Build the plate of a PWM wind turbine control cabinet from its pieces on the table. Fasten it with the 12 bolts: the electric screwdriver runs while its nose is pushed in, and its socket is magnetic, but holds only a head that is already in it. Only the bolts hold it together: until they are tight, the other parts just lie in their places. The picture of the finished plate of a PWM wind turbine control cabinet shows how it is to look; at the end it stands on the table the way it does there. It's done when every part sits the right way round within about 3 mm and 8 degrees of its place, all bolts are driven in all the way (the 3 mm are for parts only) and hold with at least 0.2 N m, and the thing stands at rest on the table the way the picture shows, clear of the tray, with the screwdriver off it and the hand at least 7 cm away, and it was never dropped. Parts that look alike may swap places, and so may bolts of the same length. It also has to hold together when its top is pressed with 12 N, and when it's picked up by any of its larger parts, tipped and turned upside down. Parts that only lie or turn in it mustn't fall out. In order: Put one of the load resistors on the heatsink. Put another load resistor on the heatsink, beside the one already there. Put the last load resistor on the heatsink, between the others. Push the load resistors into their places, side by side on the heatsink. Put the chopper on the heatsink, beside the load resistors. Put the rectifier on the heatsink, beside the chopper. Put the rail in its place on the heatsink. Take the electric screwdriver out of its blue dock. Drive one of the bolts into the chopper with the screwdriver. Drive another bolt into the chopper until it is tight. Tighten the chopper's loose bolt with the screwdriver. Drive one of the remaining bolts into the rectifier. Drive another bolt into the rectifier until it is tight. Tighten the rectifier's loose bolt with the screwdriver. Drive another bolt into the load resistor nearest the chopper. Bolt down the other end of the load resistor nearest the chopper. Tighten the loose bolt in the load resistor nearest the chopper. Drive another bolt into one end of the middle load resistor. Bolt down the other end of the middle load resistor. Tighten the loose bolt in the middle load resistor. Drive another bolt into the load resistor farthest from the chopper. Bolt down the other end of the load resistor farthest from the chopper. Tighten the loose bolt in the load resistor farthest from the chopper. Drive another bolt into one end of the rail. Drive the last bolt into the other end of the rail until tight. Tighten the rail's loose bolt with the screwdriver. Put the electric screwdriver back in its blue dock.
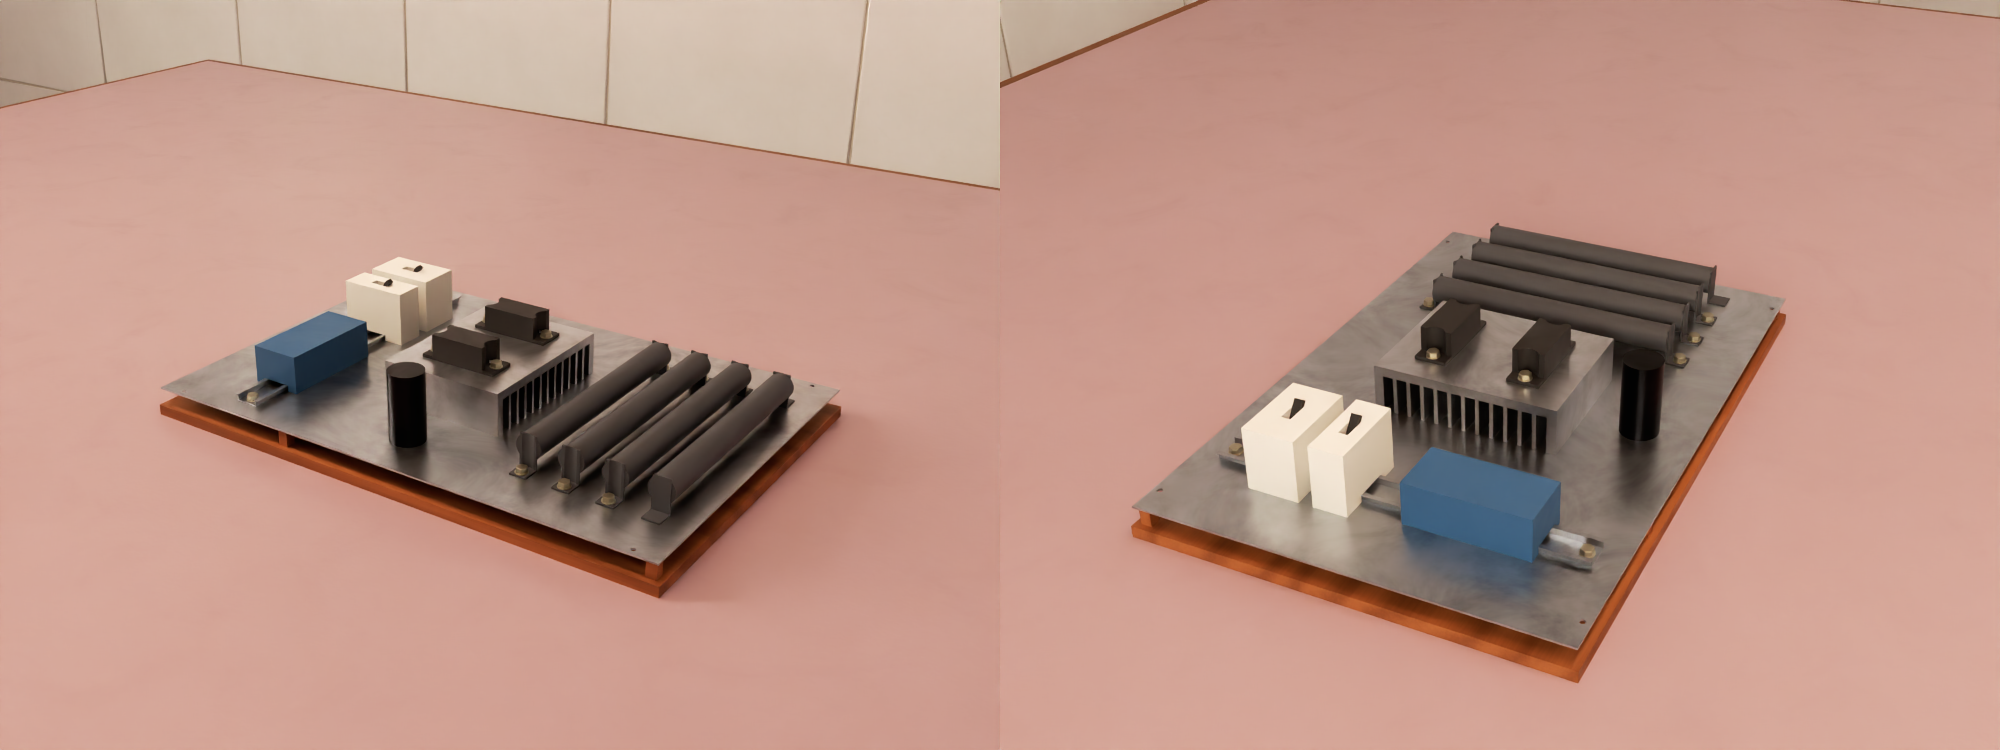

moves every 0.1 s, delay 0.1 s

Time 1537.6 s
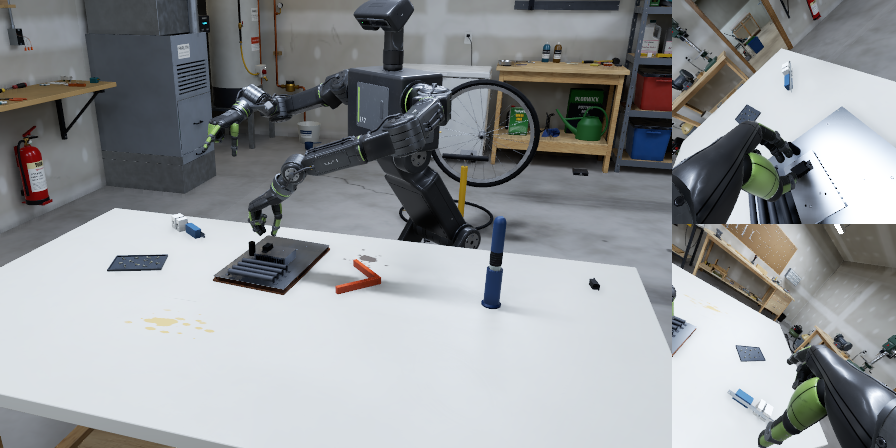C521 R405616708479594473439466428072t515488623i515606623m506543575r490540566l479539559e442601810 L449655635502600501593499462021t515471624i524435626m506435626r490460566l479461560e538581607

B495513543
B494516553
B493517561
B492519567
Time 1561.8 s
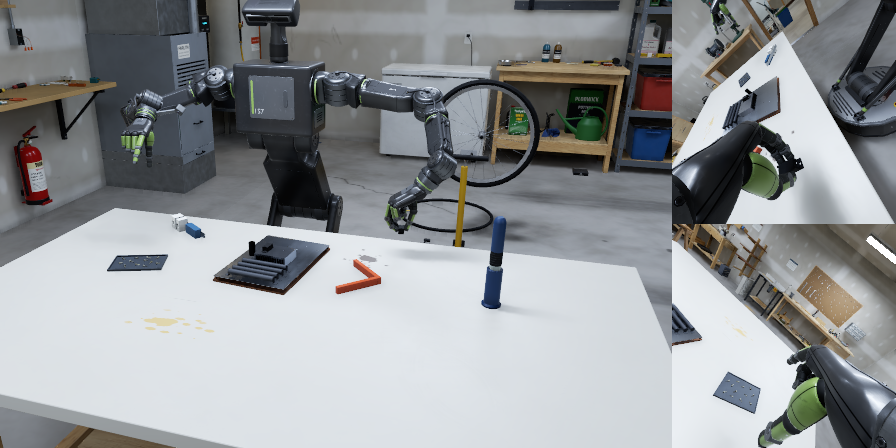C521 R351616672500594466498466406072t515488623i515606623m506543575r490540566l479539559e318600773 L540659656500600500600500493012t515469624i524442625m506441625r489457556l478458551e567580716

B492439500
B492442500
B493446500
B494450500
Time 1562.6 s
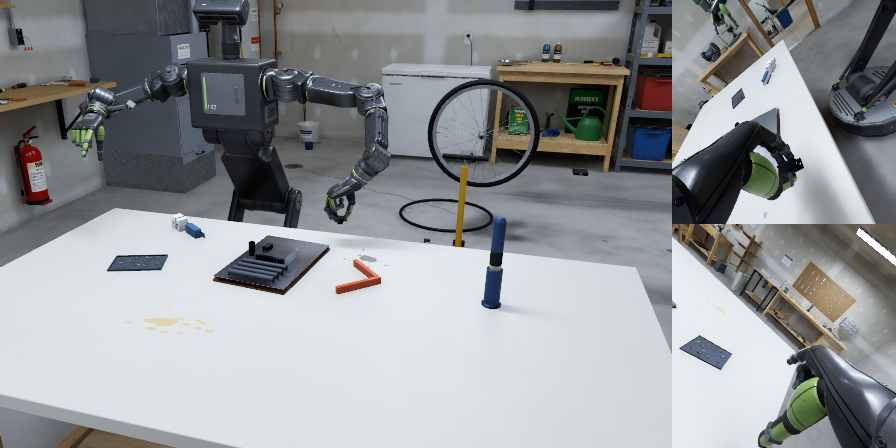C521 R308616690500594466498466406072t515488623i515606623m506543575r490540566l479539559e274600792 L497659674500600500600500492012t515469624i524442625m506441625r489457556l478458551e523580735

B496474500
B497479500
B498484500
B499490500
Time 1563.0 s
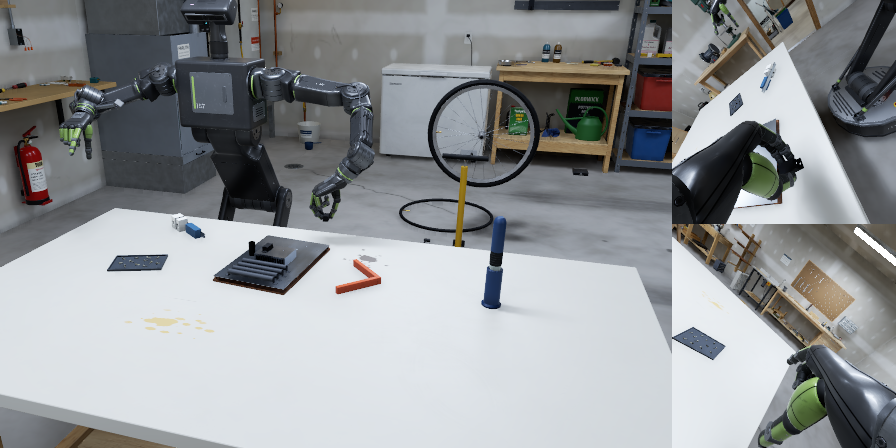C521 R298616695500594466498466406072t515488623i515606623m506543575r490540566l479539559e263600797 L487659679500600500600500492012t515469624i524442625m506441625r489457556l478458551e512580740

hold
hold
hold
hold
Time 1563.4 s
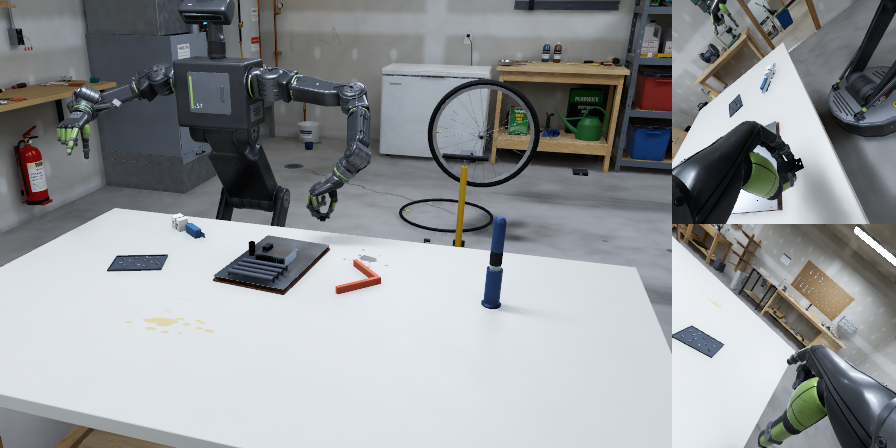C521 R297616695500594466498466406072t515488623i515606623m506543575r490540566l479539559e261600798 L486659679500600500600500492012t515469624i524442625m506441625r489457556l478458551e510580741

hold
hold
hold
hold
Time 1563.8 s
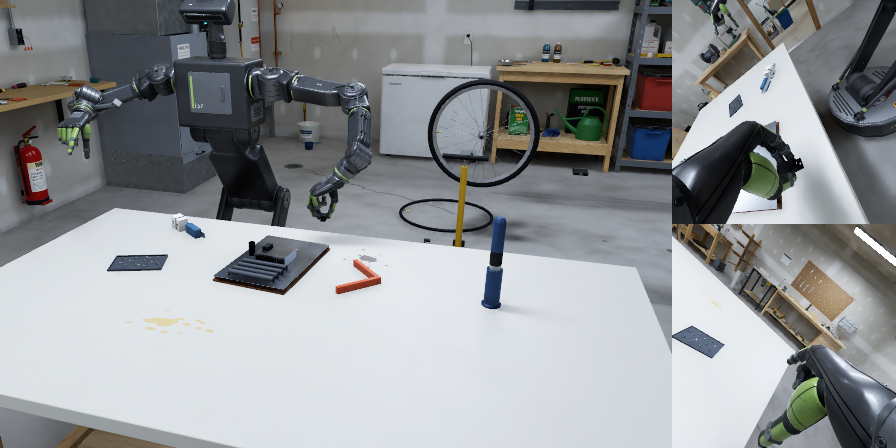C521 R297616695500594466498466406072t515488623i515606623m506543575r490540566l479539559e261600798 L486659679500600500600500492012t515469624i524442625m506441625r489457556l478458551e510580741

hold
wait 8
Lt500490497
hold
hold
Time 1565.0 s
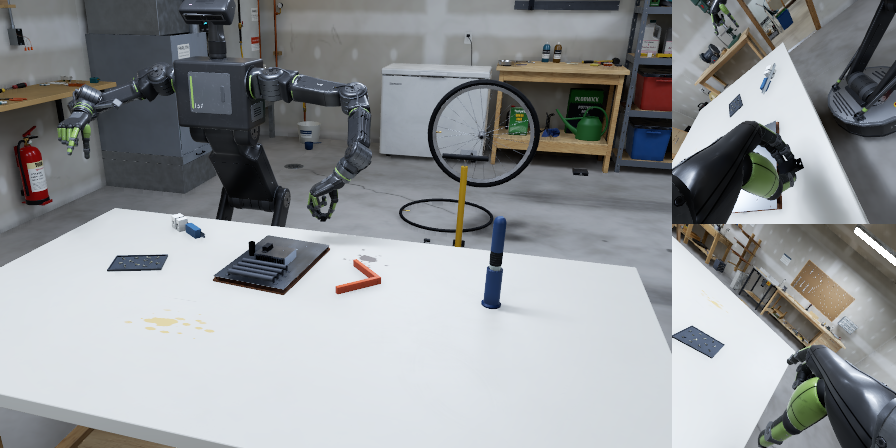C521 R297616695500594466498466406072t515488623i515606623m506543575r490540566l479539559e261600798 L486659679500600500600500492012t515469624i524442625m506441625r489457556l478458551e510580741

Lt501490497
L498498499500498500500
L497498495500493500500
L495498492500489500500
L493498491499485500500
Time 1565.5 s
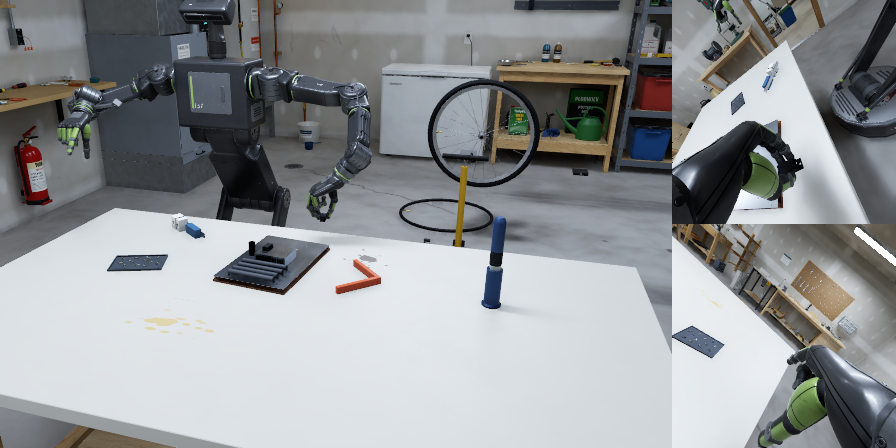C521 R297616695500594466498466406072t515488623i515606623m506543575r490540566l479539559e261600798 L485659678500600500600500497012t514469624i524442625m506441625r489457556l478458551e510580741

L492497490499483500500
L493496490499482500500
L494496490499482500500
L494497490500482500500
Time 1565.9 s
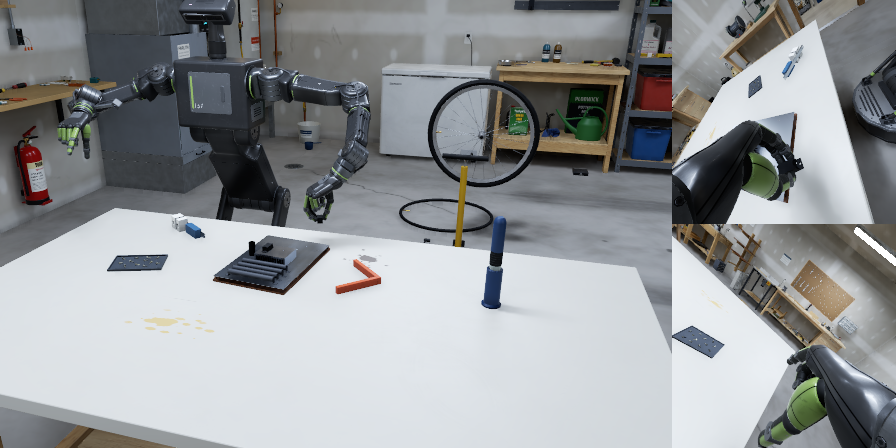C521 R297616695500594466498466406072t515488623i515606623m506543575r490540566l479539559e261600798 L482658673500600500598500521012t514469624i524442625m506441625r489457556l478458551e511579743

L493498490500482500500
L494497490499482500500
L495497491499482499500
L495497491499482499500
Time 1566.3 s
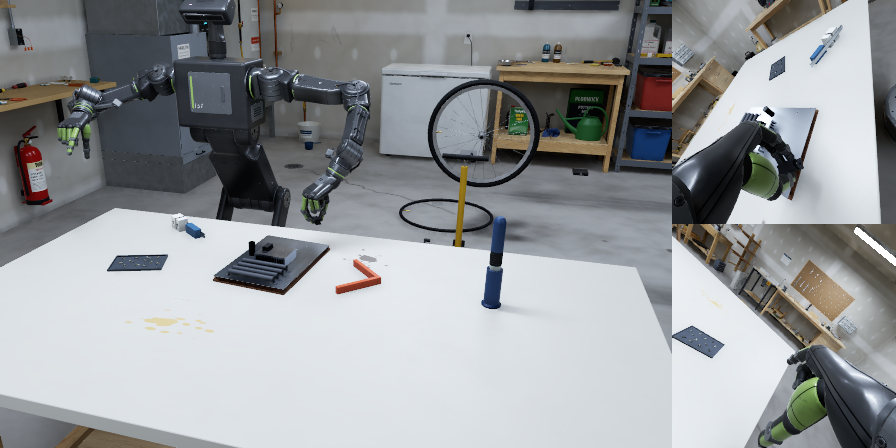C521 R297616695500594466498466406072t515488623i515606623m506543575r490540566l479539559e261600798 L480658668500600500588500547012t514469624i524442625m506441625r489457556l478458551e512578744

L494498491499482500500
L494498491500482500500
L495498492500482500500t502490497
L494497492499481500500
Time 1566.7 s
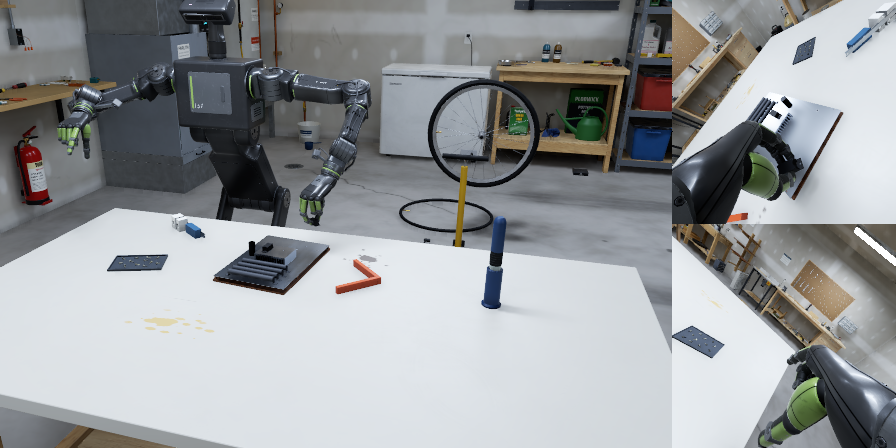C521 R297616695500594466498466406072t515488623i515606623m506543575r490540566l479539559e261600798 L478657664501600500572500569012t514469624i524442625m506441625r489457556l478458551e512578745

L494497493499481500500
L495497493499482500500
L495498493500482500500
L494498493500481500500
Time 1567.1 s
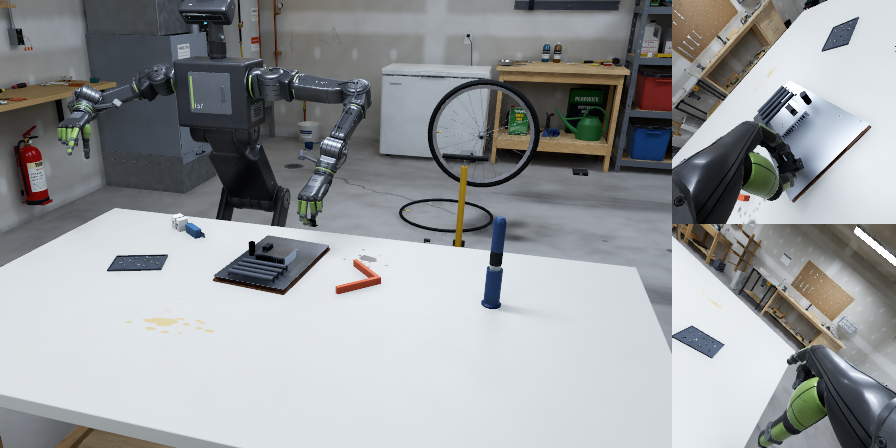C521 R297616695500594466498466406072t515488623i515606623m506543575r490540566l479539559e261600798 L476657660501600499551500586012t515468624i524442625m506441625r489457556l478458551e513578745

L494497492499481500500
L495497492499482500500
L496498492500482500500
L496498493500481500500
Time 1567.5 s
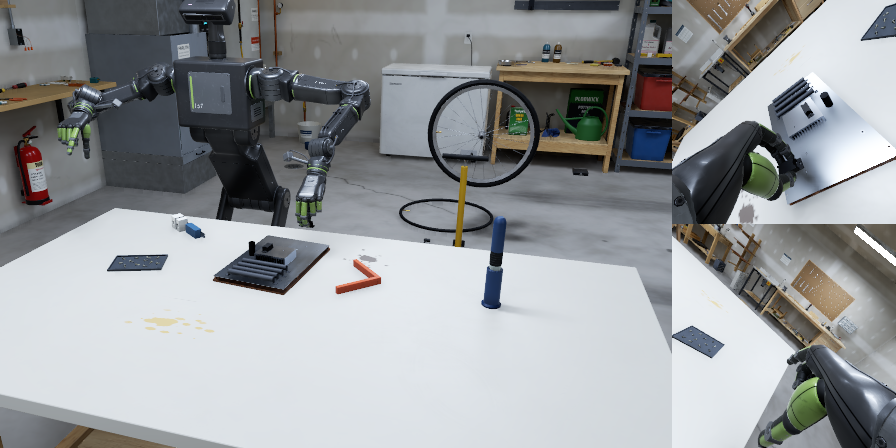C521 R297616695500594466498466406072t515488623i515606623m506543575r490540566l479539559e261600798 L474656656501600499526501597012t515468624i524442625m506441625r489457556l478458551e511578743

L495497492499481499500t501491497e493500488
L495497492499481499500
L494497492499482500500
L495499493500482500500
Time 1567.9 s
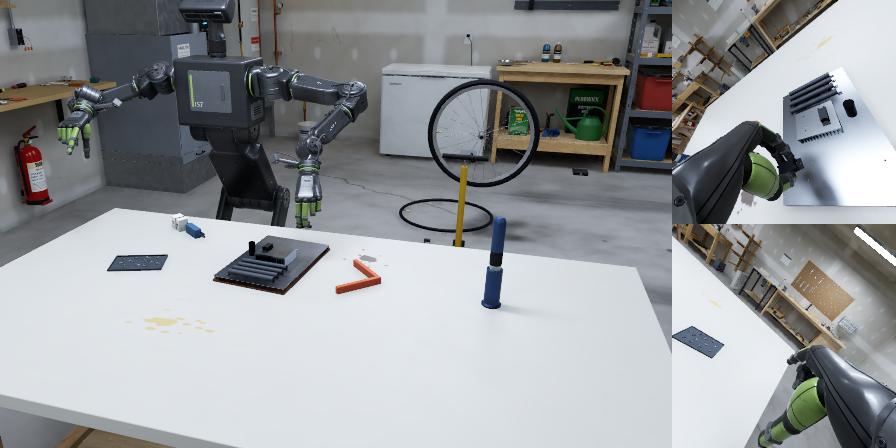C521 R297616695500594466498466406072t515488623i515606623m506543575r490540566l479539559e261599798 L472656652502600499498501600012t515469624i524442625m506441625r489457556l478458551e509579738

L495497493500481500500
L495497493499482500500
L495498492499482500500e487502482
L495498491500482500500
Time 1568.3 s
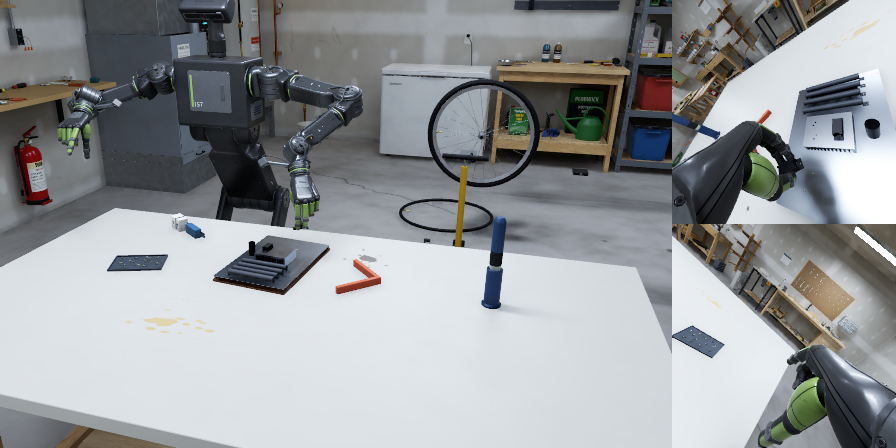C521 R297616695500594466498466406072t515488623i515606623m506543575r490540566l479539559e261600798 L470655649502600499471501596012t515469624i524442625m506441625r489457556l478458551e505581733

L495497491500482499500
L495498492500482499500
L495498491500482500500t500491498
L494498491500482500500
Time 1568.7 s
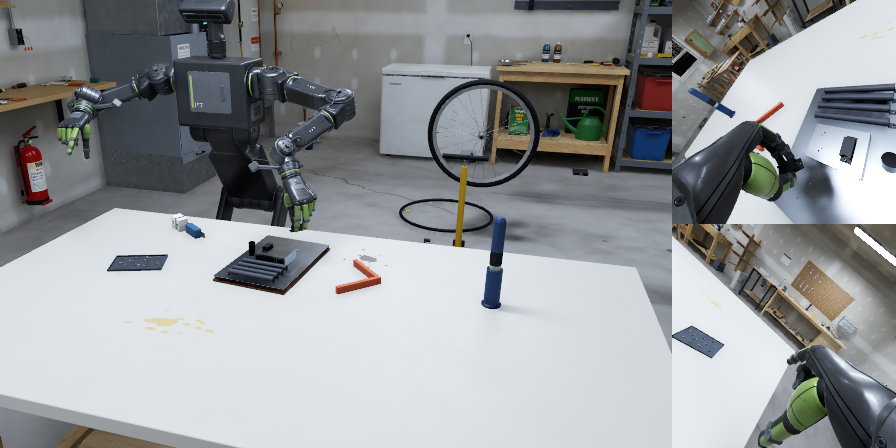C521 R297616695500594466498466406072t515488623i515606623m506543575r490540566l479539559e261600798 L468655645502600500446502584012t515469624i524442625m506441625r489457556l478458551e498583725

L494498491499482499500
L494497491499482499500
L495497490500481500500
L494497489500482500500e474502481
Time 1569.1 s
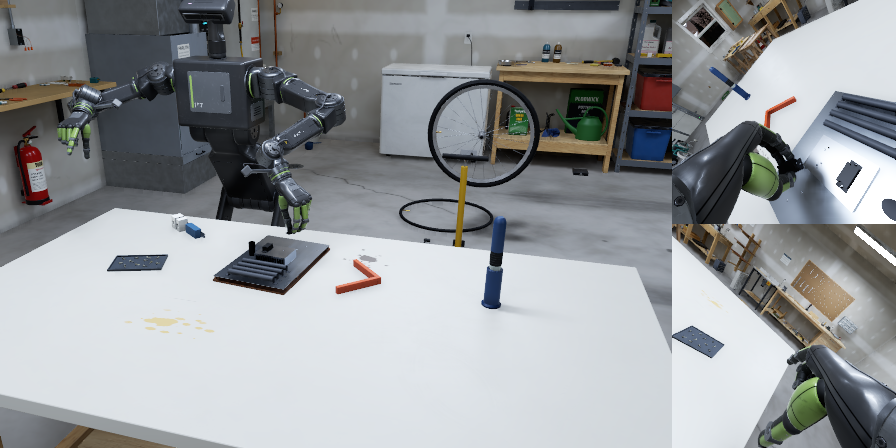C521 R297616695500594466498466406072t515488623i515606623m506543575r490540566l479539559e261600798 L466655640503600500425502566012t515469624i524442625m506441625r489457556l478458551e490585717

L493499489500482500500
L493500488499482499500
L493504489499484499500
L494508491500486500500
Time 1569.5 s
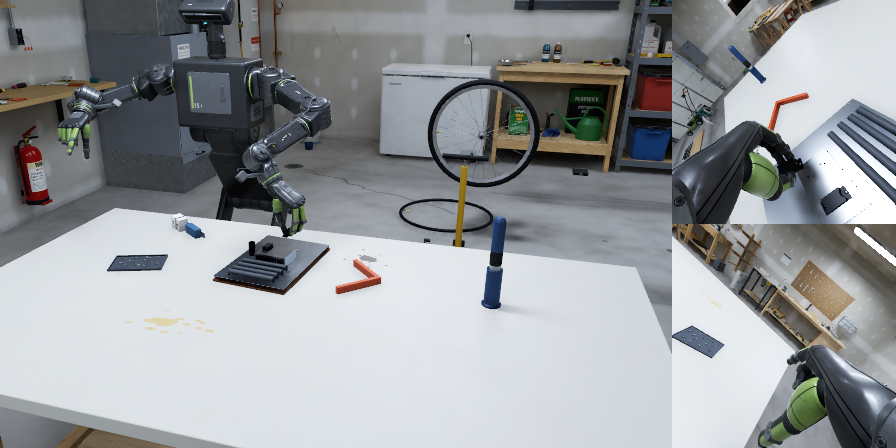C521 R297616695500594466498466406072t515488623i515606623m506543575r490540566l479539559e261600798 L463655635503600500410502543012t515469624i524442625m506441625r489457556l478458551e478587710

L496511494500490500500
L498512497500494500500
L500509499
L501504500499499500500t501490497
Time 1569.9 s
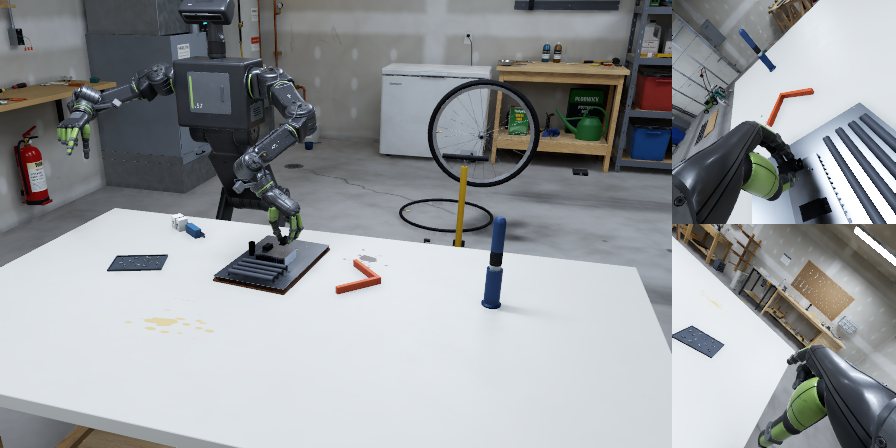C521 R297616695500594466498466406072t515488623i515606623m506543575r490540566l479539559e261600798 L461659631503600501404502528012t515469624i524442625m506441625r489457556l478458551e468591706

L500500501
Li499505498
Lt501491498
hold
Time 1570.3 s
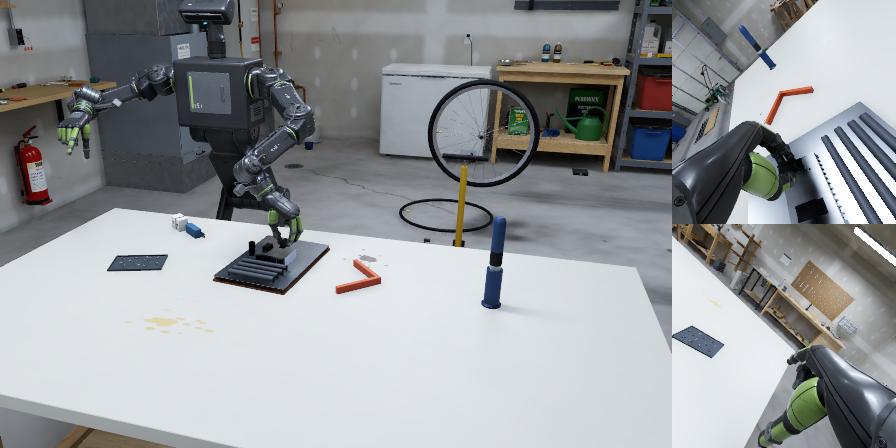C521 R297616695500594466498466406072t515488623i515606623m506543575r490540566l479539559e261600798 L461661631503600500404502527012t515468624i524442625m506441625r489457556l478458551e468591705

hold
hold
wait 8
Lt502490497
hold
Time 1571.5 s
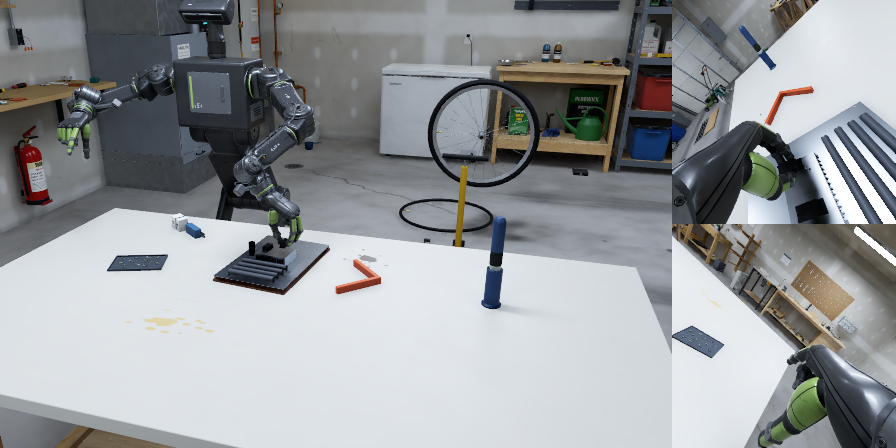C521 R297616695500594466498466406072t515488623i515606623m506543575r490540566l479539559e261600798 L461661631503600500404502527012t515469624i524443625m506441625r489457556l478458551e468591705

hold
hold
hold
Lt501491498
hold
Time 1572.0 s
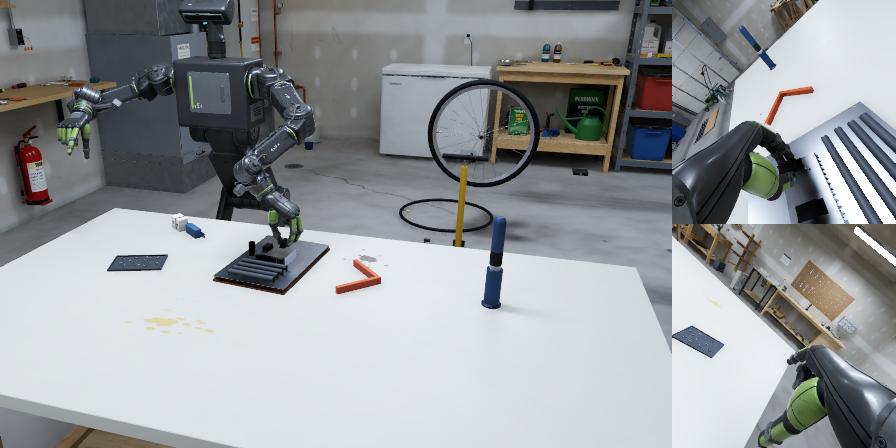C521 R297616695500594466498466406072t515488623i515606623m506543575r490540566l479539559e261600798 L461661631503600500404502527012t515469624i524442625m506441625r489457556l478458551e468591705

hold
Lt501490497
hold
hold
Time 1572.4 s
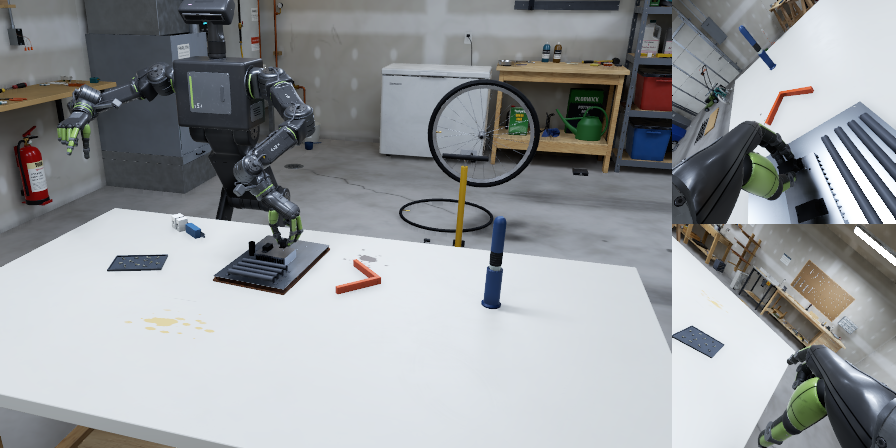C521 R297616695500594466498466406072t515488623i515606623m506543575r490540566l479539559e261600798 L461661631503600500404502527012t515469624i524442625m506441625r489457556l478458551e468591705

hold
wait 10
L498503500501500500500
L495507499501500501500t500491498
L494508499501500501500
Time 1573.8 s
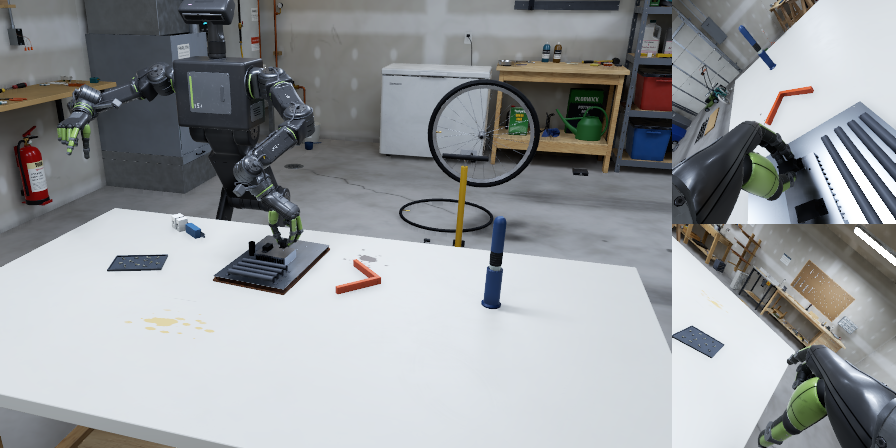C521 R297616695500594466498466406072t515488623i515606623m506543575r490540566l479539559e261600798 L461661631503600501404502527012t515469624i524442625m506441625r489457556l478458551e467592705

L497506500
L500504501t501490497
L501503501
L501503501
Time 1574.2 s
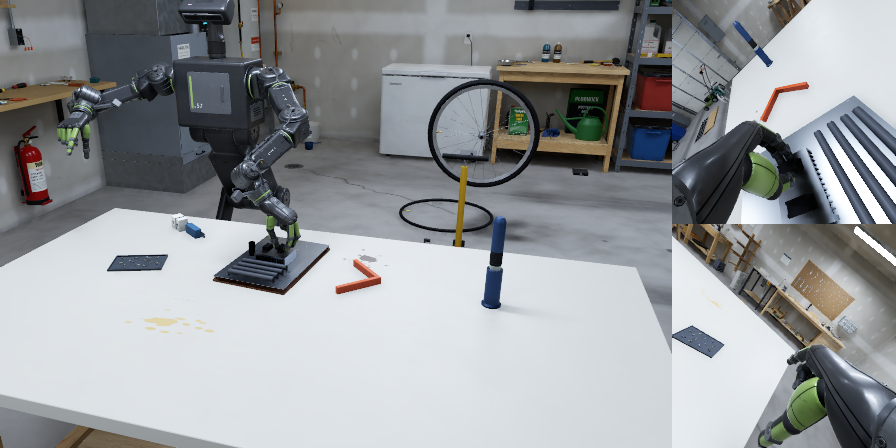C521 R297616695500594466498466406072t515488623i515606623m506543575r490540566l479539559e261600798 L459665630502600502404501527012t515469624i524443625m506441625r489457556l478458551e464594705

L500502501
L500501501
L500500500
hold
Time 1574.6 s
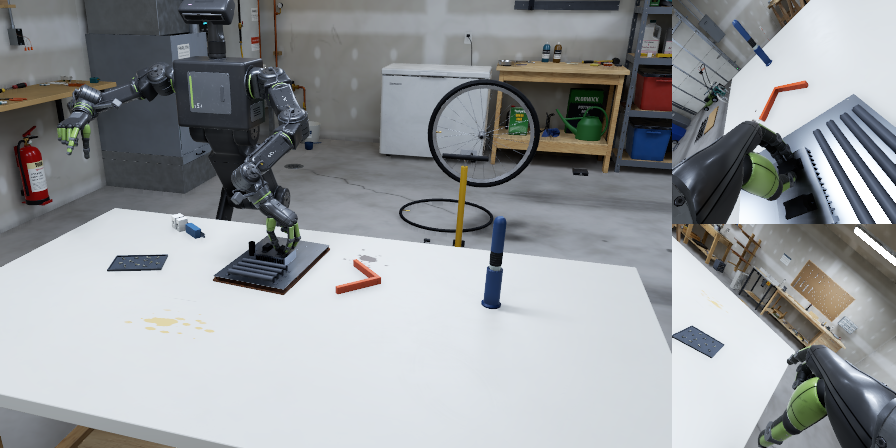C521 R297616695500594466498466406072t515488623i515606623m506543575r490540566l479539559e261600798 L460666630502600502404501527012t514469624i524443625m506441625r489457556l478458551e463594705

L501500500
L501500501
L501500502
L500500503
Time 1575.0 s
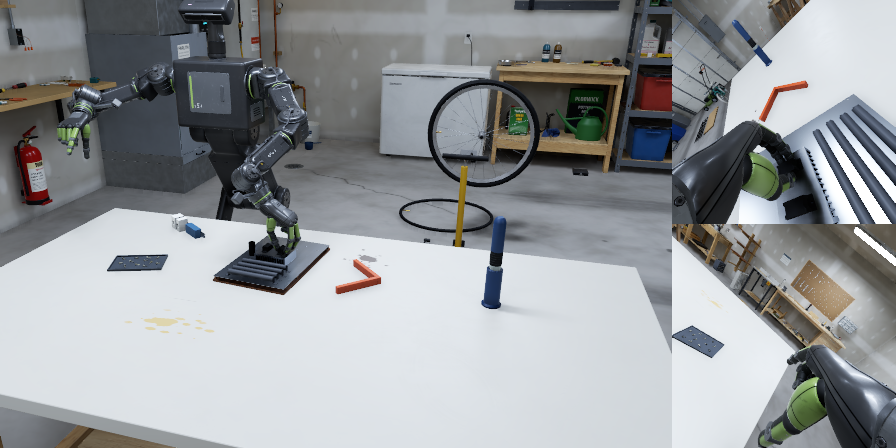C521 R297616695500594466498466406072t515488623i515606623m506543575r490540566l479539559e261600798 L460666630502600502404501527012t514469624i524443625m506441625r489457556l478458551e463594705

hold
L499499501
hold
Lm500505498
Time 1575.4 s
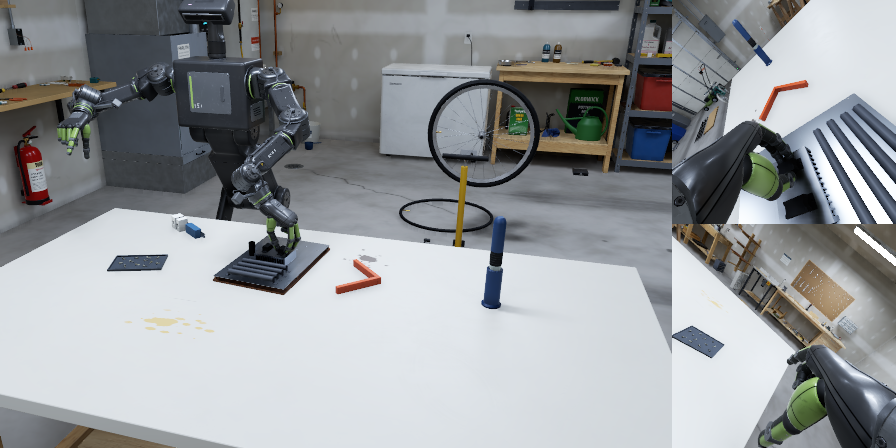C521 R297616695500594466498466406072t515488623i515606623m506543575r490540566l479539559e261600798 L460666631502600502404501527012t514469624i524443625m506441625r489457556l478458551e463594705

L500499501
hold
Lt502490498
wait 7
Lt502490497
hold
hold
hold
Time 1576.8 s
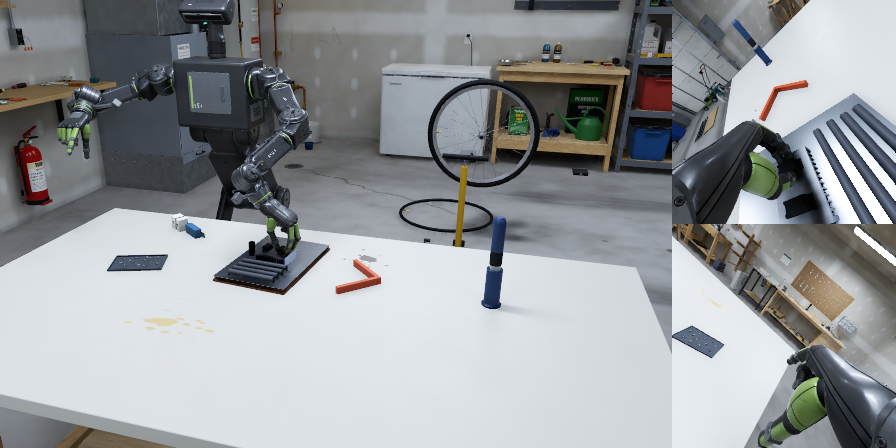C521 R297616695500594466498466406072t515488623i515606623m506543575r490540566l479539559e261600798 L459666631502600502404501527012t515468624i524442625m507441625r489457556l478458551e463594705

hold
hold
hold
hold
Li499505499
Lt503490497
hold
Lm499506497
hold
hold
hold
hold
hold
hold
Lm500505498
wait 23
Lt502491498
hold
hold
hold
hold
hold
hold
hold
hold
hold
hold
hold
hold
hold
hold
hold
hold
hold
hold
hold
hold
hold
hold
Li498506498
hold
hold
Lt502490497
hold
hold
hold
hold
hold
hold
hold
Lt502492498i499505498m499504498
Lt501496499i500502499m500502499
Lt500501500i500499500m500499500
Lt500503500i500497500m500498500
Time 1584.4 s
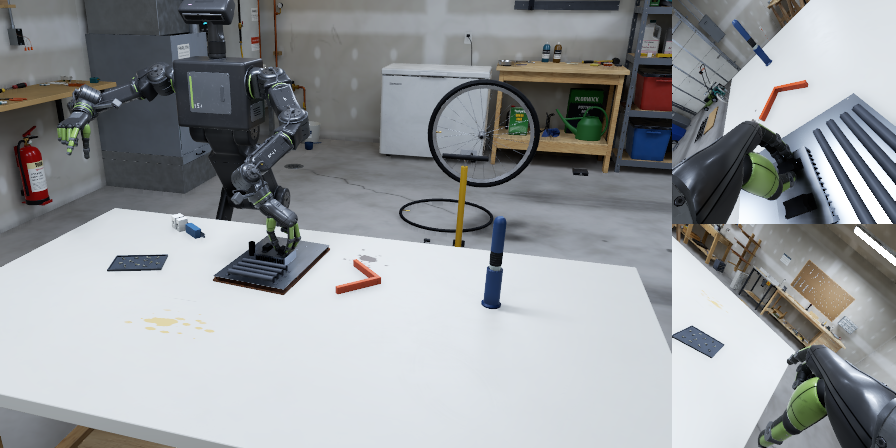C521 R297616695500594466498466406072t515488623i515606623m506543575r490540566l479539559e261600798 L459666631502600502404501527013t515469624i524442625m506440625r489457556l478458551e463594705

L501499501t500505500i500496500m500496500
hold
hold
hold
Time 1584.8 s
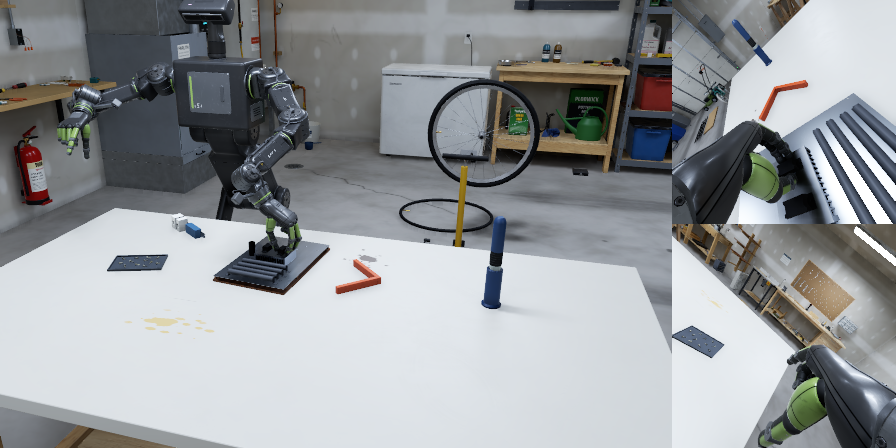C521 R297616695500594466498466406072t515488623i515606623m506543575r490540566l479539559e261600798 L459666631502600502404501527020t515472624i524438625m506437625r489457556l479458551e463594705

hold
L501496501
L501493501
L501491501t500499500i500497500m500499500r500501502l500501501
L500491501r501502506l500501503
